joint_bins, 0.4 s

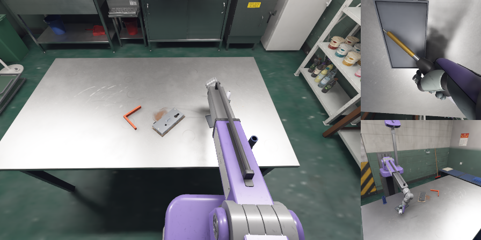R joints 0 73 263 -37 -81 -54, 714 -152 39, -35 -89 -30, 29 20 -93, 0, tips 36 65 102, 19 31 74, 6 29 74, -9 26 69, -20 27 69. Torso joints 685. Base. Head 1 55. Camera 29 172 894, 57 1 -82, 2 -100 0

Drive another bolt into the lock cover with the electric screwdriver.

128 128 127 128 128 128 0 128 128 128 128 128 128 127 128 128 128 128 128 128 128 128 128 128 128 128 128 128
